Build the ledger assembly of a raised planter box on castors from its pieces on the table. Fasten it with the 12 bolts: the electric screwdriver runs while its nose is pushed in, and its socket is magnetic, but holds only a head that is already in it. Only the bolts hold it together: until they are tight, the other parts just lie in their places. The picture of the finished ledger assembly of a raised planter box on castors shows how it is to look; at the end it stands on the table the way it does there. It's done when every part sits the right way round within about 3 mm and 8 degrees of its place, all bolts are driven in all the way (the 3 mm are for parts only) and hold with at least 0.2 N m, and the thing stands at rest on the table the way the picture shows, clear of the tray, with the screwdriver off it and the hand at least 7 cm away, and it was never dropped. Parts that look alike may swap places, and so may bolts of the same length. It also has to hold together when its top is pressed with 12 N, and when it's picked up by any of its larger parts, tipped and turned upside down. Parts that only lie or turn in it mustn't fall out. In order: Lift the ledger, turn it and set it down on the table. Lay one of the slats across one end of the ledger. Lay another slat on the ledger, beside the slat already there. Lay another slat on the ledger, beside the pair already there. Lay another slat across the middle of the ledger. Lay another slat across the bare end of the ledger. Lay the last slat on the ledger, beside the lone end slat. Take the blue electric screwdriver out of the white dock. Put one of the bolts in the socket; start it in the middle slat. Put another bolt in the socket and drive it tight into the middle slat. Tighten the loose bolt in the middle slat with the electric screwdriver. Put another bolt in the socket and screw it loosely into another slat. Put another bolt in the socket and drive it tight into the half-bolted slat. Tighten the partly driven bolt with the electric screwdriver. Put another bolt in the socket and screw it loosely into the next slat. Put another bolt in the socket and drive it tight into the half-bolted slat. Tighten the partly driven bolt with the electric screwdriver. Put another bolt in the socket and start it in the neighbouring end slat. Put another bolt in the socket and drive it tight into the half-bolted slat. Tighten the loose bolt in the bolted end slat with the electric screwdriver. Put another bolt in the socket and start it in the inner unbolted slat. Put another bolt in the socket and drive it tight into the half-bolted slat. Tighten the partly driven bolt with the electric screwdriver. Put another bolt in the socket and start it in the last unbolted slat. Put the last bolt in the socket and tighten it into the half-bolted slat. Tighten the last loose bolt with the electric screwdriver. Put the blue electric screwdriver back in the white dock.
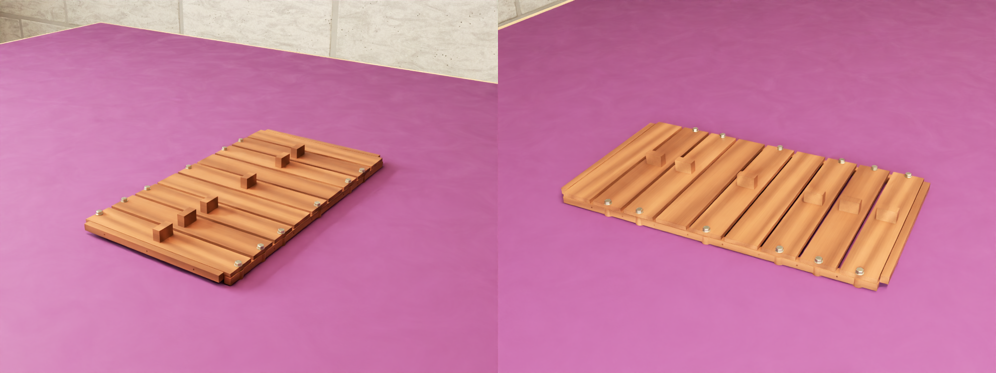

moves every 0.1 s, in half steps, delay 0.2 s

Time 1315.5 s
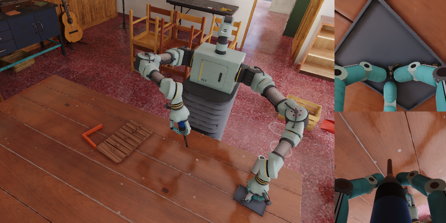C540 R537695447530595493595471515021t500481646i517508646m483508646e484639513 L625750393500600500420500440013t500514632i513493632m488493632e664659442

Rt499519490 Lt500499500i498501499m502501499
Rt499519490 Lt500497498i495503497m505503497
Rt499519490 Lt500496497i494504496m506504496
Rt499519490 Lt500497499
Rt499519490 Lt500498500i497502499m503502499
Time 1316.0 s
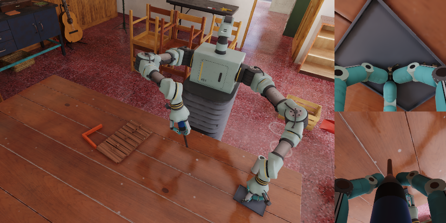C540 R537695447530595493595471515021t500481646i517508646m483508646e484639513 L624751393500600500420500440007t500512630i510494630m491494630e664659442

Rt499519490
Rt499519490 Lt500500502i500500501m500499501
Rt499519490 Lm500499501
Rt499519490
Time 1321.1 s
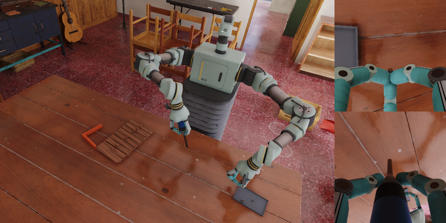C540 R537695447530595493595471515021t500481646i517508646m483508646e484639513 L599737410464593511407463502000t500508631i507496631m493496631e672657445

R502508502t499519490 L401498573467564560500
R502508502t499519490 L401500573463562561500
R502506502t499519490 L398500571459558561500
Rt499519490 L399500573455554562500
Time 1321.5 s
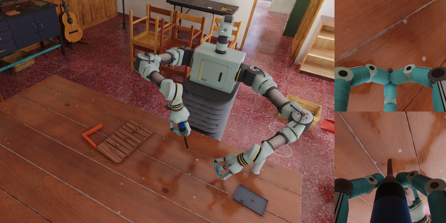C540 R537696447530595493595471515021t500481646i517508646m483508646e484639512 L581737422441578519434439544000t500508631i507496631m493496631e673667446

R500498502t499519490 L402500571455548562500e471586511
Rt499519490 L406496568455540560500
Rt499519490 L414492557460532551500
R499496504t499519490 L425488547468522540500
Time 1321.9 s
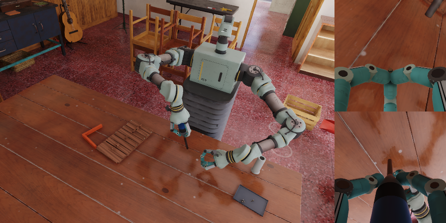C540 R537698447530595493595471515021t500481646i517508646m483508646e484640512 L563737434423559524477438575000t500508631i507496631m493496631e670681448

Rt499519490 L444486531478514526500
Rt499519490 L465486522
Rt499519490 L482488511495502507500
Rt499519490
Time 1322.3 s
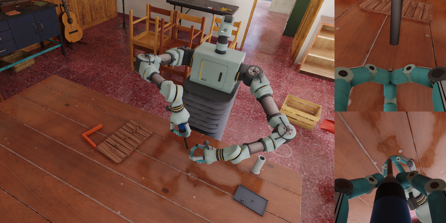C540 R537698447530595493595471515021t500481646i517508646m483508646e484640512 L549735442414542527504452588000t500508631i507496631m493496631e665692450

Rt499519490
Rt499519490
Rt499519490
Rt499519490
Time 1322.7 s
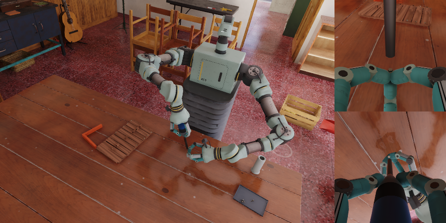C540 R537698447530595493595471515021t500481646i517508646m483508646e484640512 L547734444413540527506454589000t500508631i507496631m493496631e664693450

Rt499519490
Rt499519490
Rt499519490
Rt499519490
Rt499519490
Rt499519490m527485480
Rt499519490
Rt499519490
Rt499519490
Rt499519490
Rt499519490
Rt499519490
Rt499519490
Rt499519490
Rt499519490
Rt499519490
Rt499519490
Rt499519490
Rt499519490
Rt499519490
Rt499519490
Rt499519490
Rt499519490
Rt499519490
Rt499519490
Rt499519490
Rt499519490
Rt499519490
Rt499519490
Rt499519490
Rt499519490
Rt499519490
Rt499519490
Rt499519490
Rt499519490
Rt499519490
Rt499519490
Rt499519490
R501496504t499519490
R501504504t499519490
R503514504t499519490
R503520504t499519490
R503522504t499519490
R505518503t499519490
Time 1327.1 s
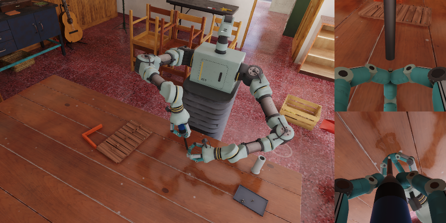C540 R538700447530595493595471515021t500481646i517508646m483508646e484641512 L547734444413540527506454589000t500508631i507496631m493496631e664693450

R504514501t499519490m528486481
R504508501t499519490
R502506502498496502500t499519490
R501502504488464504500t499519490
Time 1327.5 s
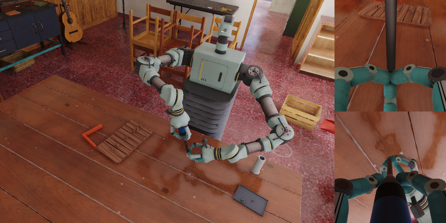C540 R538703446530595493594471515021t500481646i517508646m483508646e484644511 L547734444413540527506454589000t500508631i507496631m493496631e664693450

R501500504477428508500t499519490
R501498504469400509500t499519490
R500496502469402509500t499519490
R501496504488462504500t499519490
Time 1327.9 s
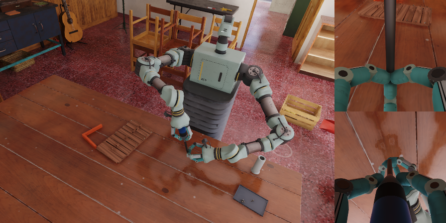C540 R538704446529595493588476540021t500481646i517508646m483508646e485644511 L547734443413540527506454589000t500508631i507496631m493496631e664693450

R501496504510534496500t499519490m528486480
R501496504527590492500t499519490
R499498504533608491500t499519490
R498496502535612490500t499519490
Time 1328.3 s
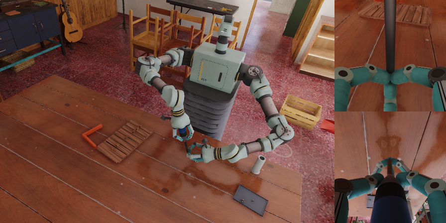C540 R539704446529595493581479555021t500481646i517508646m483508646e485644511 L547734444413540527506454589000t500508631i507496631m493496631e664693450

R498496502535610488500t499519490
R499496504531600489500t499519490
R499496506525578492500t499519490
R501496504506518499500t499519490
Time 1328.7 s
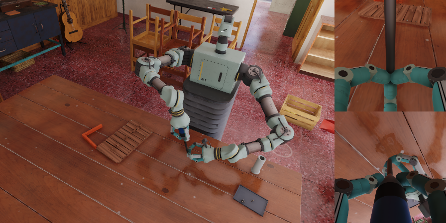C540 R539705446530595493594469489021t500481646i517508646m483508646e485645511 L547734443413540527506454589000t500508631i507496631m493496631e664693450

R500496502487456504500t499519490
R500496502471408509500t499519490
R501496504469398509500t499519490
R501496504481436507500t499519490
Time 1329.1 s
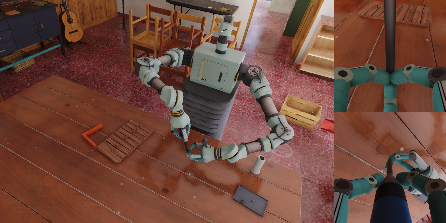C540 R539705446530595493593469482021t500481646i517508646m483508646e484645511 L547734444413540527506454589000t500508631i507496631m493496631e664693450

R501496504494480503500t499519490
R501496504502508500500t499519490
Rt499519490
Rt499519490
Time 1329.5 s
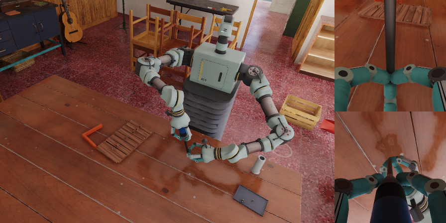C540 R539704446530595493594472518021t500481646i517508646m483508646e485644511 L547734444413540527506454589000t500508631i507496631m493496631e664693450

Rt499519490i470486478
Rt499519490
Rt499519490
Rt499519490
Rt499519490
Rt499519490
Rt499519490
Rt499519490
Rt499519490
Rt499519490
Rt499519490
Rt499519490
Rt499519490
Rt499519490
Rt499519490
Rt499519490
Rt499519490
Rt499519490
Rt499519490
Rt499519490
Rt499519490
Rt499519490
Rt499519490
Rt499519490
Rt499519490
R499496504t499519490 Lt500498499
Rt499519490 Lt500501500i499500499m500500499
Rt499519490 Lt500503501i503498501m497498501
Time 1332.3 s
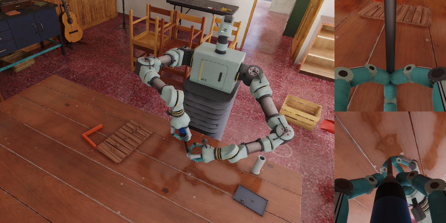C540 R539704446530595493595472515021t500481646i517508646m483508646e485644511 L547734444413540527506454589000t500508631i507496631m493496631e664693450

Rt499519490 Lt500505501i504498501m496497501
Rt499519490 Lt500504501i504498501
Rt499519490 Lt500503501
Rt499519490 Lt500504500i502499500m498499500
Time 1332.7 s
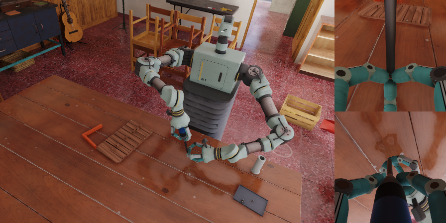C540 R539705446530595493595472515021t500481646i517508646m483508646e485644511 L547734444413540527506454589007t500512632i510494632m490494632e664693450

Rt499519490 Lt500503500i502499500m498499500
Rt499519490
R498494502t499519490 Lt500499500
R498490502t499519490 L503496504
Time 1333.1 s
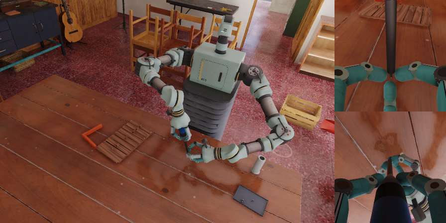C540 R539705446530595493595471515021t500481646i517508646m483508646e485645511 L547734443413540527506454589014t500516632i512493632m488493632e664693450

R497482505t499519490 L508494501
R495474505t499519490 L514490500
R493474505t499519490 L516488497
R493478505t499519490 L514490500
Rt499519490 L508492501
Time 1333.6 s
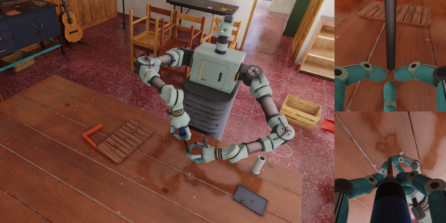C540 R538703446530595493595471515021t500481646i517508646m483508646e485643511 L548734443413540527506454589014t500515632i513493632m487492632e665693450

Rt499519490
Rt499519490 L500496502
Rt499519490
Rt499519490
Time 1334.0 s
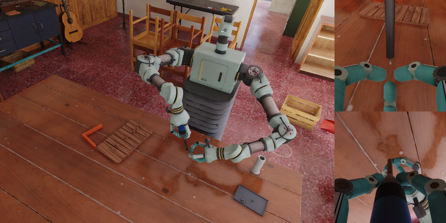C540 R537701447530595493595471515021t500481646i517508646m483508646e484642512 L550733443413540527506454589014t500515632i513493633m487492632e666692450

Rt499519490
Rt499519490
Rt499519490
Rt499519490
Rt499519490
Rt499519490
Rt499519490
Rt499519490
Rt499519490
Rt499519490
Rt499519490
Rt499519490
Rt499519490
Rt499519490
Rt499519489
Rt499519489
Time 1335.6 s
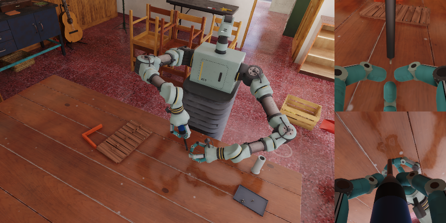C540 R537701447530595493595471515021t500481646i517508646m483508646e484642512 L550733443413540527506454589014t500515632i513493633m487492632e666692450

Rt499519490
Rt499519490
Rt499519490
Rt499519490
Rt499519490
Rt499519490
Rt499519490
Rt499519490
Rt499519490
Rt499519490
Rt499519490
Rt499519490
Rt499519490
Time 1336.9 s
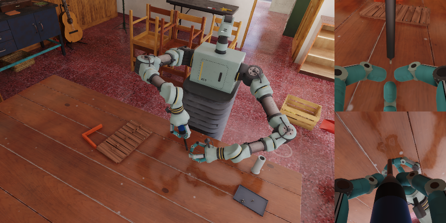C540 R537701447530595493595471515021t500481646i517508646m483508646e484642512 L550733443413540527506454589014t500515632i513493633m487492632e666692450

Rt499519490
Rt499519490
Rt499519490
Rt499519490
Rt499519490
Rt499519490
Rt499519490
Rt499519490
Rt499519490
Rt499519490
Rt499519490
Rt499519490
Rt499519490
Rt499519490
Rt499519490
Rt499519490
Rt499519490
Rt499519490
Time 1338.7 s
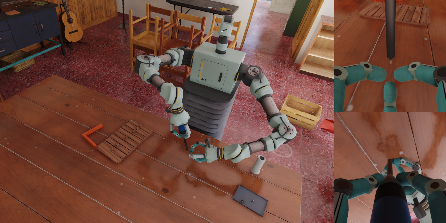C540 R537701447530595493595471515021t500481646i517508646m483508646e484642512 L550733443413540527506454589014t500515632i513493633m487492632e666692450

Rt499519490
Rt499519490
Rt499519490
Rt499519490
Rt499519490
Rt499519490
Rt499519490
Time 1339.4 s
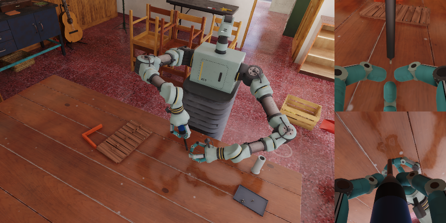C540 R537701447530595493595471515021t500481646i517508646m483508646e484642512 L550733443413540527506454589014t500515632i513493633m487492632e666692450

Rt499519490
Rt499519490
Rt499519490
Rt499519490
Rt499519490
Rt499519490
Rt499519490
Rt499519490
Rt499519489
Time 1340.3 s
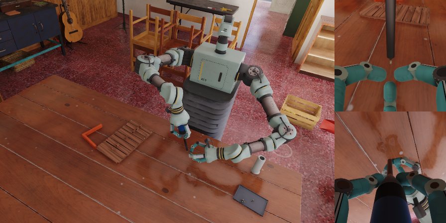C540 R537701447530595493595471515021t500481646i517508646m483508646e484642512 L550733443413540527506454589014t500515632i513493633m487492632e666692450

Rt499519489
Rt499519490
Rt499519490
Rt499519490
Rt499519490
Rt499519490
Rt499519490
Rt499519490
Rt499519490
Rt499519490
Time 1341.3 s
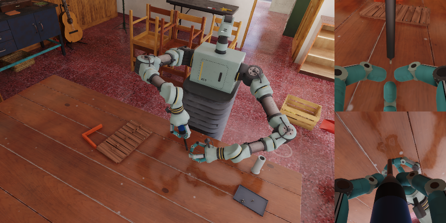C540 R537701447530595493595471515021t500481646i517508646m483508646e484642512 L550733443413540527506454589014t500515632i513493633m487492632e666692450

Rt499519490
Rt499519490
Rt499519490
Rt499519490
Rt499519490
Rt499519490
Rt499519490
Rt499519490
Rt499519489
Rt499519489
Rt499519490
Rt499519490
Rt499519490
Rt499519490
Rt499519490
Rt499519490
Rt499519490
Rt499519490
Rt499519490
Rt499519490
Rt499519490
Rt499519490
Rt499519490
Rt499519490
Rt499519490
Rt499519490
Rt499519490
Rt499519490
Rt499519490
Rt499519489
Rt499519489
Rt499519490
Rt499519490
Rt499519490
Rt499519490
Rt499519490
Rt499519490
Rt499519490
Rt499519490
Rt499519490
Rt499519490
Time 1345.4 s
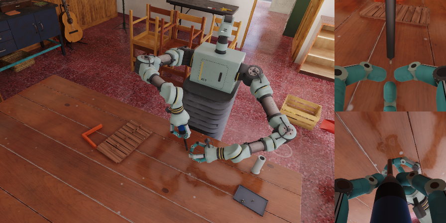C540 R537701447530595493595471515021t500481646i517508646m483508646e484642512 L550733443413540527506454589014t500515632i513493633m487492632e666692450

Rt499519490
Rt499519490
Rt499519490
Rt499519490
Rt499519490
Rt499519490
Rt499519490
Rt499519490
Rt499519490
Rt499519490
Rt499519490
Rt499519490
Rt499519489
Rt499519489
Rt499519490
Rt499519490
Rt499519490
Rt499519490
Rt499519490
Rt499519490
Rt499519490
Rt499519490
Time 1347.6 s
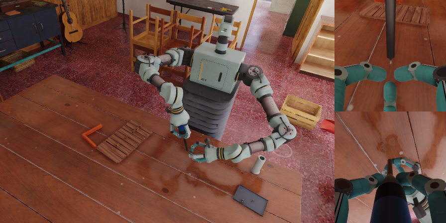C540 R537701447530595493595471515021t500481646i517508646m483508646e484642512 L550733443413540527506454589014t500515632i513493633m487492632e666692450

Rt499519490
Rt499519490
R495496505500498500500t499519490 L504498499505498495500
R487496504498494502500t499519490 L511498494513492490500
R470500505497486505500t499519490 L526498484529484477500
R452502506495478509500t499519490 L540498471545472466500
R437504508494470511500t499519490 L556498460563460453500
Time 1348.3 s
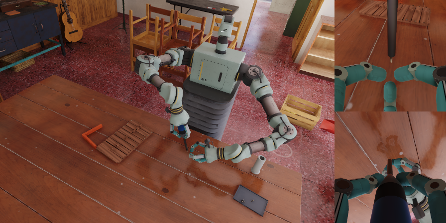C540 R537701447530595493595472516021t500481646i517508646m483508646e484642512 L551733442413541527504452587014t500515632i513493633m487492632e667691450

R422504509492464513500t499519490 L569500450574446445500
R414504510492460513500t499519490 L576500443579436438500e509416482
R411506511492458513500t499519490 L580502442581428436500
R411506511494456513500t499519490 L578500443577424437500
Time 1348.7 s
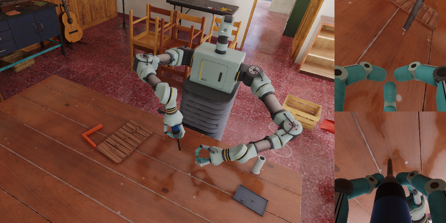C540 R527702447525597494592478532021t500481646i517508646m483508646e482641514 L559734436419553525474429565014t500515632i513493633m487492632e670681448

R411508513494456515500t499519490 L578502443573418439500
R413506512494456515500t499519490 L578502443569414440500
R413506512494456515500t499519490 L578502443566408443500e486438490
R413506510496456513500t499519490 L578502443560404444500
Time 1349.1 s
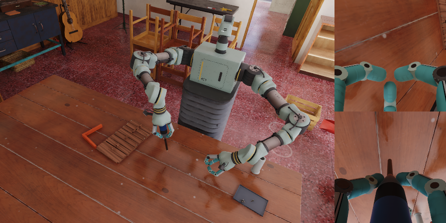C540 R512704449519598496582486555021t500481646i517508646m483508646e478640518 L573735425432570521430429508014t500515632i513493633m487492632e671668446

R413508510498454512500t499519490 L575500441554400445500
R413510510498454512500t499519490 L575502441548398446500
R413510512500454514500t499519490 L575502441544394448500
R413506510500456514500t499519490 L575502441536392449500
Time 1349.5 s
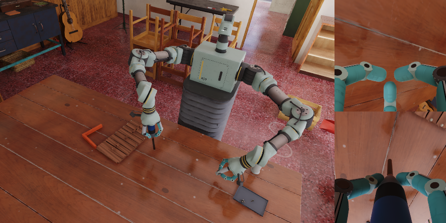C540 R496706450512599497566494575021t500481646i517508646m483508646e475639521 L588736415448584516425464444014t500515632i513493633m487492632e670658444

R413506512500456514500t499519490 L576502443533388452500e472484492
R419506511500458512500t499519490 L576502443525386453500e472494492
R425510510502462510500t499519490 L578502445521384456500e477508494
R438512508501468508500t499519490e505514491 L574502445513384457500
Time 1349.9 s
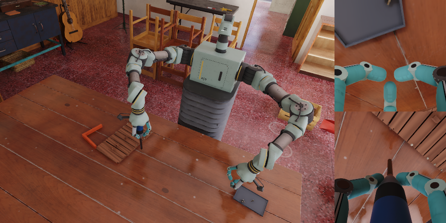C540 R481708451505600500544498590021t500481646i517508646m483508646e474639522 L601738404466594510470500405014t500515632i513493633m487492632e666651443

R455516507501476506500t499519490 L572504446508386460500e470516491
R473518507t499519490 L563508453502398465500
R487522506500494502500t499519490 L553516463500416474500
R496516503500498502500t499519490 L537516476497442482500
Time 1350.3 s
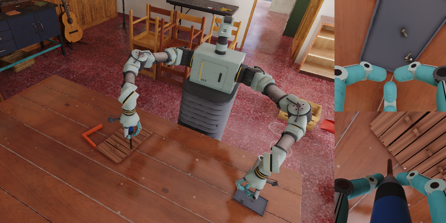C540 R469711452500600501524499597021t500481646i517508646m483508646e474641522 L615739393486599504539509408014t500515632i513493633m487492632e663651443

R500510502t499519490 L522514484496466488500
Rt499519490 L511512494497484494500
Rt499519490
Rt499519490
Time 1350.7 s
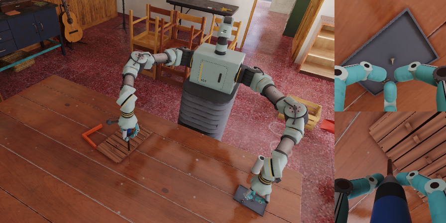C540 R468715452499600501521499598021t500481646i517508646m483508646e474643522 L623742387499600500573501432014t500515632i513493633m487492632e660654442

Rt499519490 L501496504500500500500
Rt499519490
Rt499519490
Rt499519490
Rt499519490
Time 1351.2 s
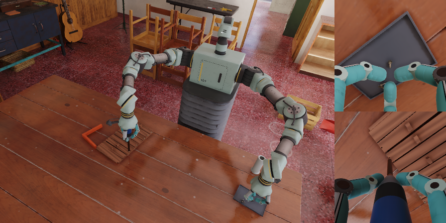C540 R468715452499600501522499598021t500481646i517508646m483508646e474644522 L623743387499600500575500434014t500515632i513493633m487492632e660655441

Rt499519490
Rt499519490
Rt499519490
Rt499519490
Rt499519490
Rt499519490
Rt499519490
Rt499519490
Rt499519490
Rt499519490
Rt499519490
Rt499519490
Rt499519490
Rt499519490
Rt499519490
Rt499519490
Rt499519490
Rt499519490
Rt499519490
Rt499519490
Rt499519490
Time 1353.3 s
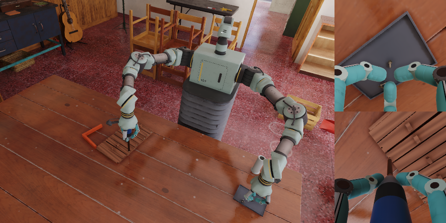C540 R468715452499600501521499598021t500481646i517508646m483508646e474644522 L623743387499600500575500434014t500515632i513493633m487492633e660655441

Rt499519490
Rt499519490
Rt499519490
Rt499519490
Rt499519490
Rt499519490
Rt499519490
Rt499519490
Rt499519490
Rt499519490
Rt499519490
Rt499519490
Rt499519490i470485479
Rt499519490
Rt499519490
Rt499519490
Rt499519490
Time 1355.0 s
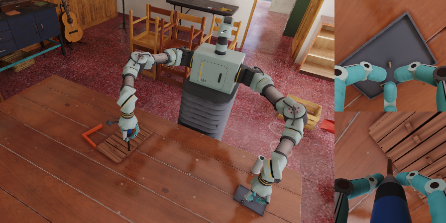C540 R468715452499600501521499598021t500481646i517508646m483508646e474644522 L623743387499600500575500434014t500515632i513493633m487492632e660655441

Rt499519490
Rt499519490
Rt499519490
Rt499519490
Rt499519490
Rt499519490
Rt499519490
Rt499519490
Rt499519490
Rt499519490
Rt499519490
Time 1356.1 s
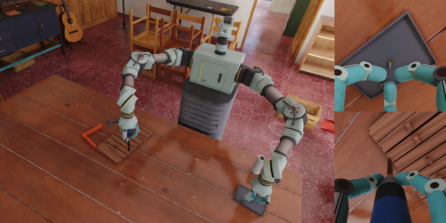C540 R468715452499600501521499598021t500481646i517508646m483508646e474644522 L623743387499600500575500434014t500515632i513493633m487492632e660655441

Rt499519490
Rt499519490
Rt499519490
Rt499519490
Rt499519490
Rt499519490
Rt499519490
Rt499519490
Rt499519490
Rt499519490
Rt499519490
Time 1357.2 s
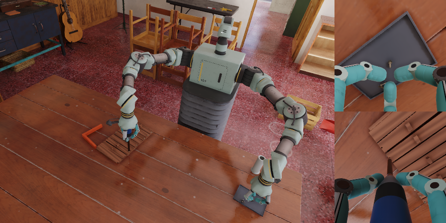C540 R468715452499600501521499598021t500481646i517508646m483508646e474644522 L623743387499600500575500434014t500515632i513493633m487492632e660655441

Rt499519490
Rt499519490
Rt499519490
Rt499519490
Rt499519490
Rt499519490
Rt499519490
Rt499519490
Rt499519490
Rt499519490
Rt499519490
